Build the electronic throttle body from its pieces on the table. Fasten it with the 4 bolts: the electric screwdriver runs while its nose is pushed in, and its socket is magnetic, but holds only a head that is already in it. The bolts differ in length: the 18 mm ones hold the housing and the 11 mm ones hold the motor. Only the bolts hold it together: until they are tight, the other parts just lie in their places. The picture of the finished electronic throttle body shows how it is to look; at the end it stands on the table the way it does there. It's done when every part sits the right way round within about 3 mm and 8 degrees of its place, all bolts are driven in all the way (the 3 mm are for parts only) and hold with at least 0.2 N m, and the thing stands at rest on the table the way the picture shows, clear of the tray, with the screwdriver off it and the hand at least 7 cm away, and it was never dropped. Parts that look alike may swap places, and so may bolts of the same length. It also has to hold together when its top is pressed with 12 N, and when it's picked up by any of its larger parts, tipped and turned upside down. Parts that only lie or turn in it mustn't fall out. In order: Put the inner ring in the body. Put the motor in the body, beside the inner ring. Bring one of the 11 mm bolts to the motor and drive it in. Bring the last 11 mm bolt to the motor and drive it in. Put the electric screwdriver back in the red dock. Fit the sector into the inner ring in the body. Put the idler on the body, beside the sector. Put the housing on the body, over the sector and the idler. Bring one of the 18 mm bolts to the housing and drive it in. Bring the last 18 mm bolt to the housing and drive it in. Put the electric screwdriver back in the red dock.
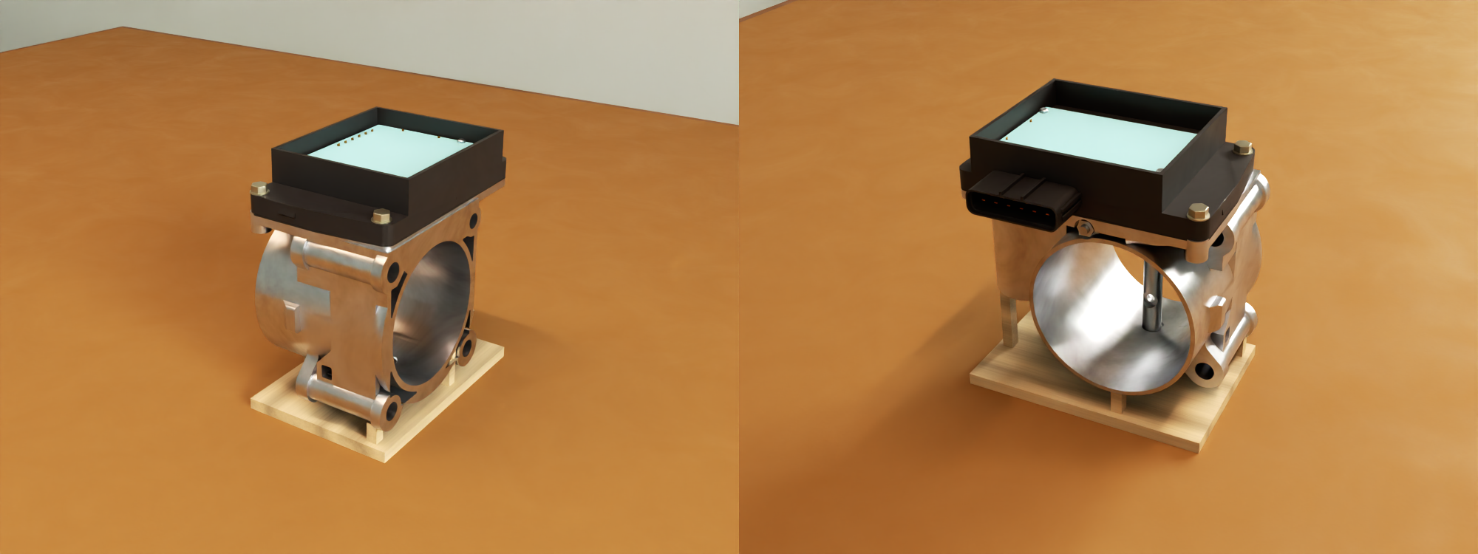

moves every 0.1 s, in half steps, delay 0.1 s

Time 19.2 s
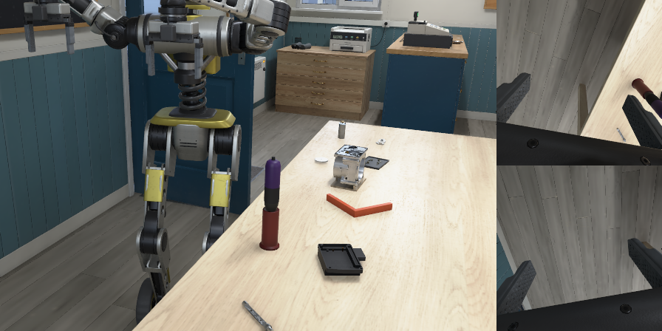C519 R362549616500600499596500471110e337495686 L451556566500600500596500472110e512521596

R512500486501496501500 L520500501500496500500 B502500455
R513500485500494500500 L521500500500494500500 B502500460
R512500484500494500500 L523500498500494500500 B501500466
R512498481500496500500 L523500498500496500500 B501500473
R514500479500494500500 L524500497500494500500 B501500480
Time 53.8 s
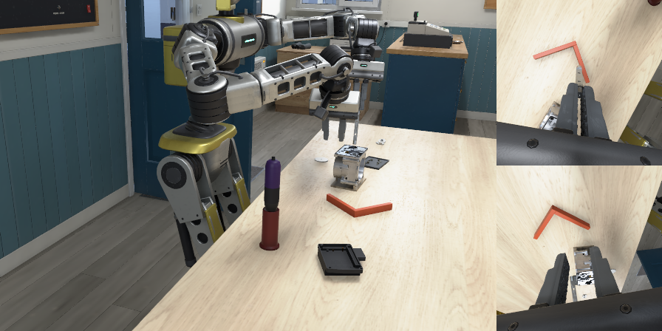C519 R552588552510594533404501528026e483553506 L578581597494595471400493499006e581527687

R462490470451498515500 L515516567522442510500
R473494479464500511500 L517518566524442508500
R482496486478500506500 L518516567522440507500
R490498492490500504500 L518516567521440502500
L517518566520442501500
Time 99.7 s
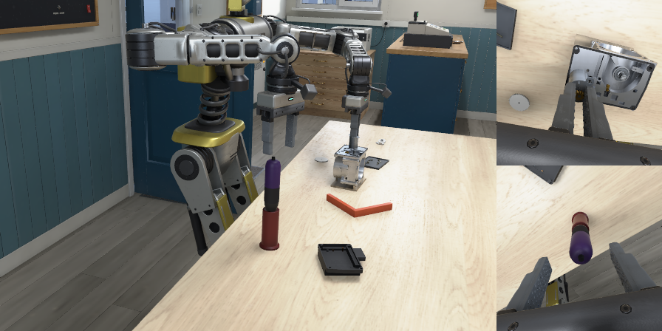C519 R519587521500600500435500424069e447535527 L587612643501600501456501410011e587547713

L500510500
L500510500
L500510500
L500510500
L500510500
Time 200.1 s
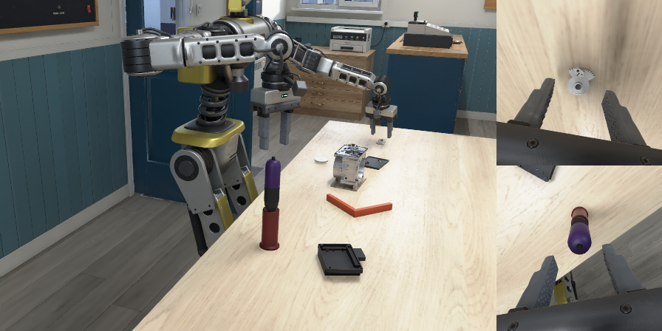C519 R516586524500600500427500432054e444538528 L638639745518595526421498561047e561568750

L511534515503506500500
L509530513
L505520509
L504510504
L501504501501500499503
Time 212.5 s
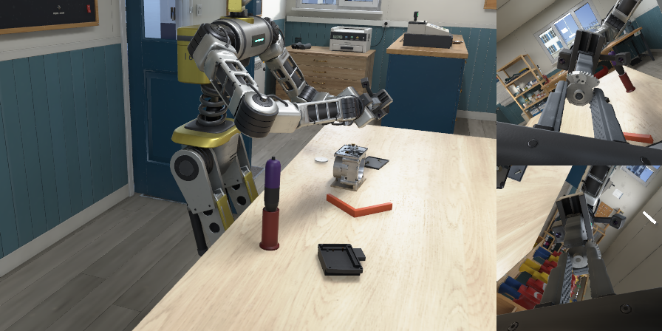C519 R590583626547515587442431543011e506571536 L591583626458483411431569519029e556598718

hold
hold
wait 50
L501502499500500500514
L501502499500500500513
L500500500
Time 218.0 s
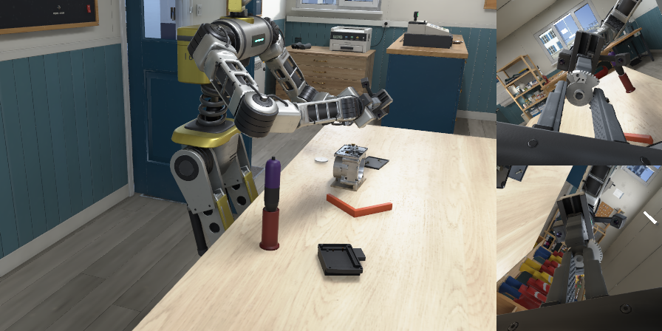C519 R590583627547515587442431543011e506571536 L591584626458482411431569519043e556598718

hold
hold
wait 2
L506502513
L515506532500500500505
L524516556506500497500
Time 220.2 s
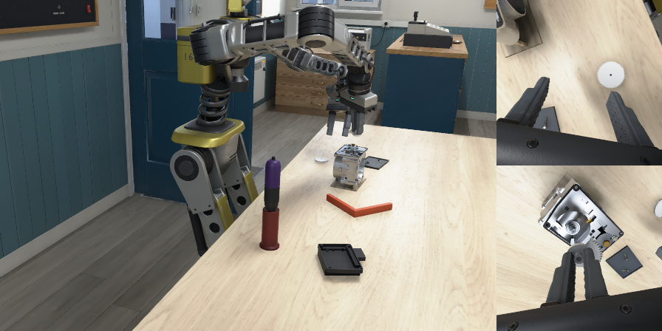C519 R586606628506599511448494585011e543523568 L577624681489597478447513584069e552568758

R494540500475496512500 L447552519539494481500
R497532500 L464556511526496487500
R500518500499498501500 L481548503516498494500
R499508501 L493534501506498497504
R499502501500500500500 L501518501
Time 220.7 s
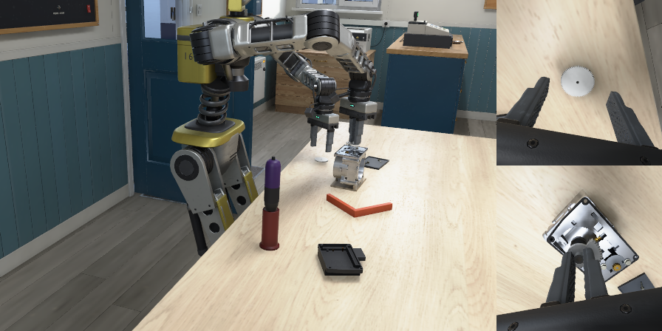C519 R585613628501600500446500584011e546526575 L568637684500600500445500583073e551576753

L501506501500500500497
hold
hold
hold
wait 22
R500502500499500499500
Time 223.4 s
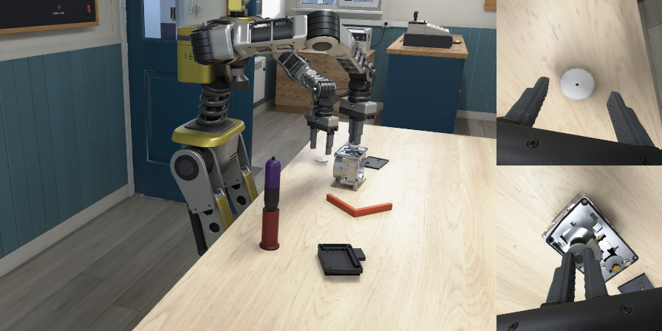C519 R585613628501600500446500584011e546526575 L568637684500600500445500583070e551577753

R501506499497500497500
R501510499494502497500
R501512499494502497500
R503510500
R501510501499500499500
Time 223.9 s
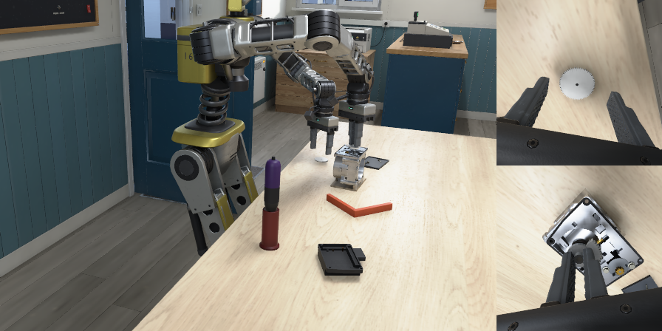C519 R585615628503600497447505585011e547527577 L568637684500600500445500583070e551577753

R500512500
R500512500
R500514500e502502509
R500500500e500500500
hold
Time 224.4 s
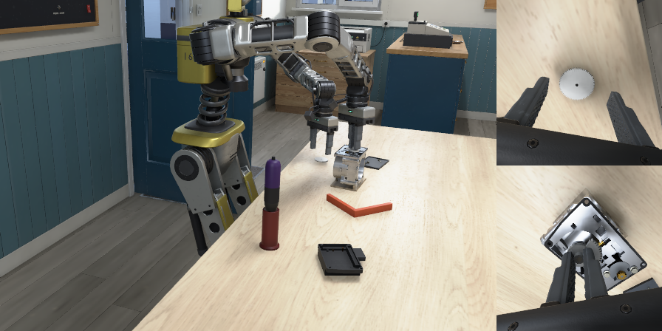C519 R585617628504600496447505585011e547527578 L568638684500600500445500583070e551577753

hold
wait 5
R500502500
R499504499
R500504497
hold
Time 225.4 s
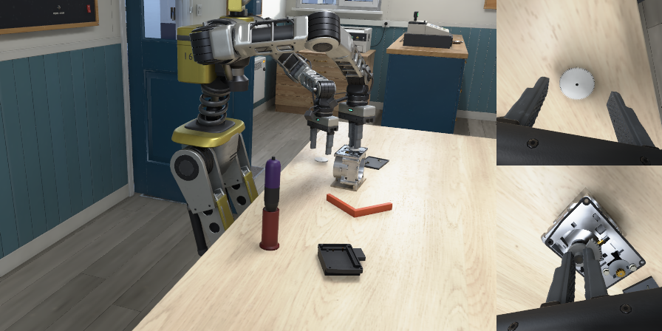C519 R585616628504600496447505585011e547527578 L568637684500600500445500583070e551577753

hold
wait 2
R500504500
R500508500
R500512500
R501512499
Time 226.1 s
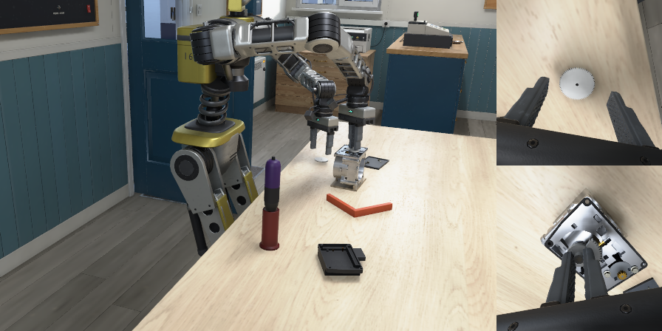C519 R585618628504600496447505585011e547529578 L568637684500600500445500583070e551577753

R501510499
hold
hold
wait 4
R501504499499496499500
R501504499499488499500
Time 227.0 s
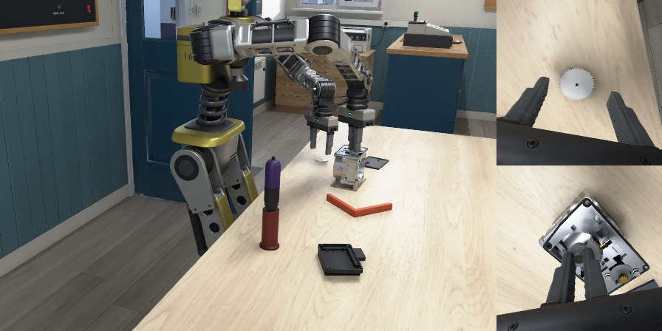C519 R585619628504600496447505585011e547529578 L568637684500600500445500583070e551577753

R501502499500484500500
R500502500500484500500
R500502500500488500500
hold
R500502500500498500515
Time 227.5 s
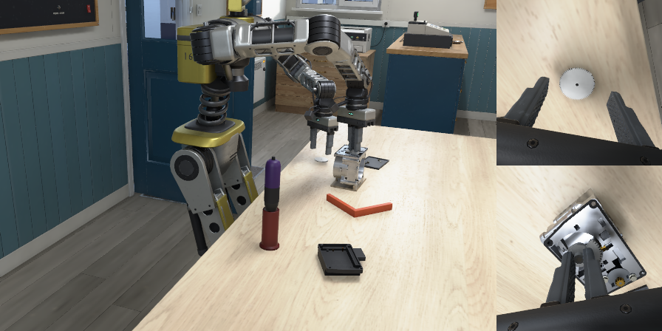C519 R585619628505600497437506578011e547530577 L568637684500600500445500583070e551577753

R500502500500500500511
hold
hold
R500500500
hold
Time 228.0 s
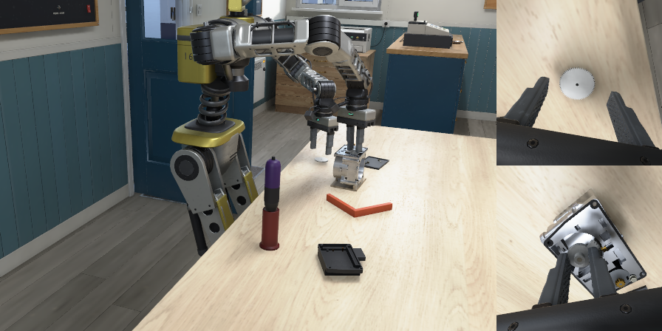C519 R585619628505600497437506578022e547530577 L568637684500600500445500583070e551577753

R500490500500500500505
R500472500
R500458500500500500527
R500456500
R500464500499500501509e494474500
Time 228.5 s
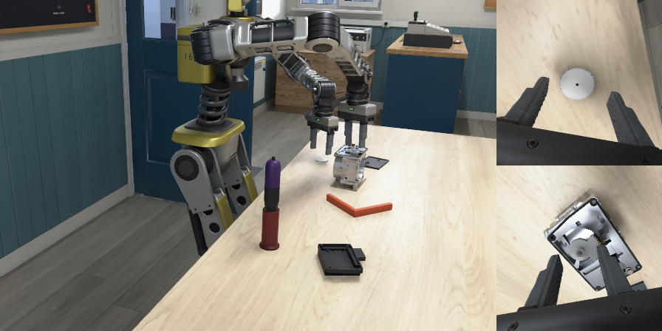C519 R585613628505600496437506578051e546526576 L568637684500600500445500583070e551577753

R500474500
R500486500
hold
hold
hold
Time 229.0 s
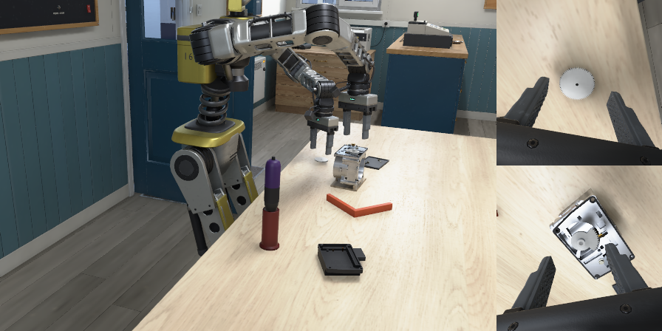C519 R585608628504600496437506578060e545523576 L568637684500600500445500583070e551577753

hold
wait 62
L501504501500498500503
L504514502500494500500
L507526502500492500493
L507534502500492500500
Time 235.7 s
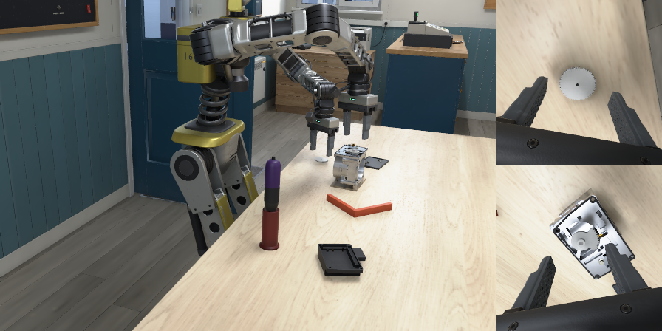C519 R585608628504600496437506578060e545523576 L569640684500600500442500581071e550577753

L504534502500494500500
L501526501
L499516501
L500508500
hold
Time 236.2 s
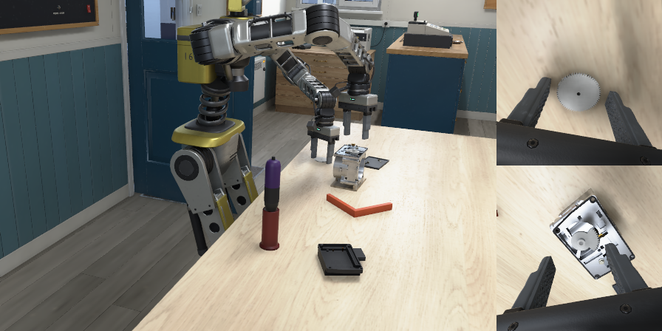C519 R585608628504600496437506578060e545523576 L570647684500600500440500580066e549579752

hold
L500498500500498500460
L500498500500498500460
L500500500500500500490
L500500500500500500490
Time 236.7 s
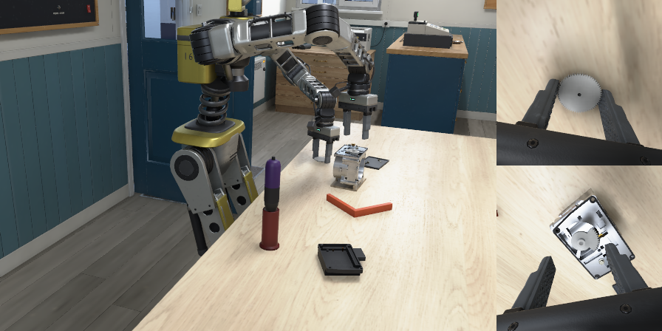C519 R585608628504600496437506578060e545523576 L570646684500600500439500579048e549579752

L500500500500500500490
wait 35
R500498500501500499500
R501488499507494496500 L500486500
R500472494516486491500 L500466500
R499456490526478484500 L503440489494494503500
R501442489534470478500 L505422476488488508500
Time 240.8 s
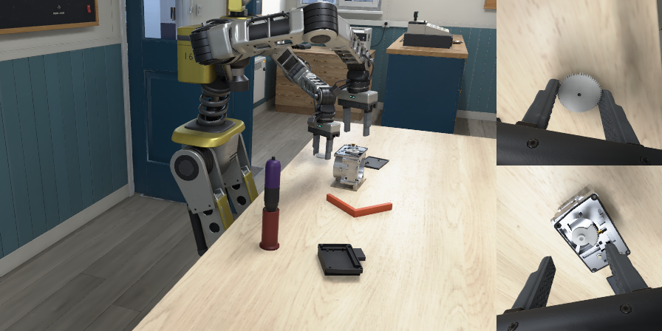C519 R585602627511599508430501572060e542521567 L570639684500600498438501578048e550577753

R501436486537466472500 L512416460478478515500
R499440484540466469500e437510403 L515418446469468520500
R499448484538466468500 L519420437466462525500
R501454486537468464500 L520424433466462528500
R501462486537470461500 L523428433467464532500
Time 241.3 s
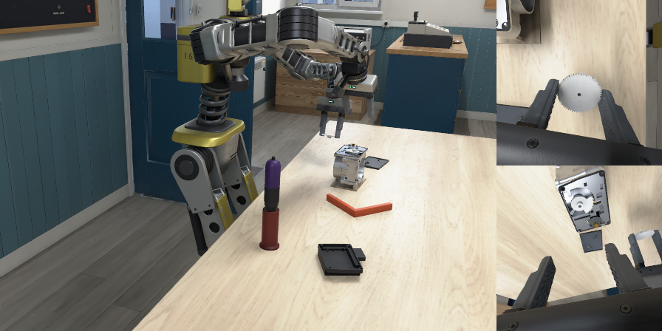C519 R585587623529583548412504547060e525526542 L574617669485594470417505556048e555575752

R498468486536472459500 L522432435467464535500
R497476484533474456500 L522436435467464538500
R498480483533476453500 L522440435468468540500
R498488483532478452500 L523444433470470541500
R498496480531480451500 L524448435472472544500
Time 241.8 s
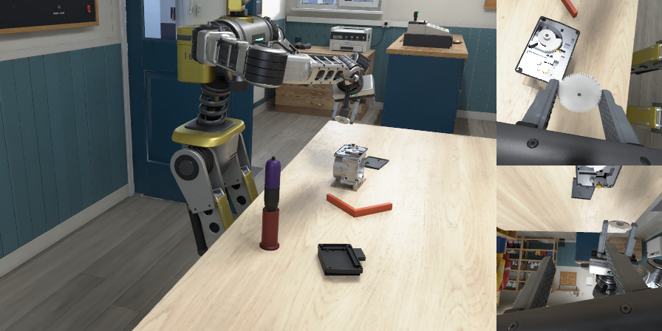C519 R584580618541547578409530530060e507548529 L580600651469572437405484528048e559580743

R497502479531484451500 L524452437475474544500
R497508479529488452500 L521458440477478543500e508532452
R495516480529492449500 L520462442477480546500
R497522481531494448500 L523464442475482550500
R499524490528496450500 L523468444478486547500
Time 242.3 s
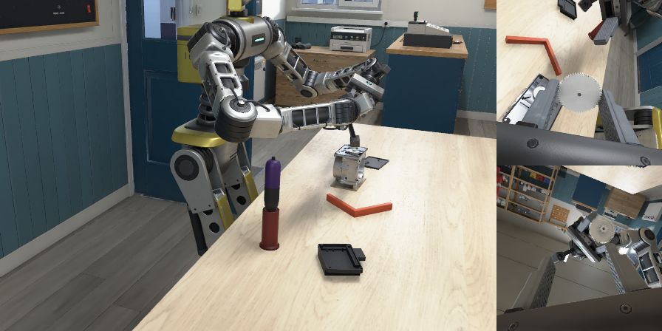C519 R583583612544503590428560534060e492580536 L587588635460539417416448517048e561588730

R505518506525498459500e490600582 L519476453482490540500
R512512519516500472500 L514484465487492531500
R512504525508500488500e510540547 L510490478489494521500
R508498520 L505494487494496511500
hold
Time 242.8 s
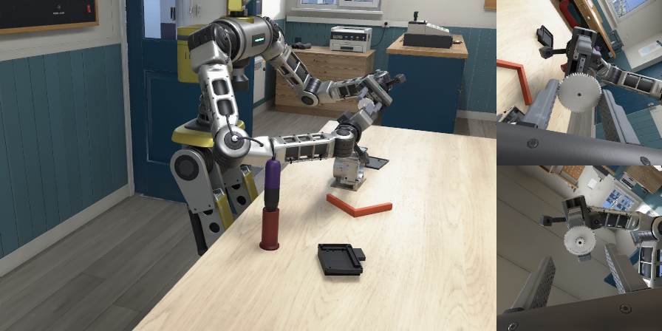C519 R586586616542482589442570541060e492596551 L590584626458518411431430519048e562592722

hold
hold
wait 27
R500500500500500500485
R504498507499502499500
R508494517496502496477
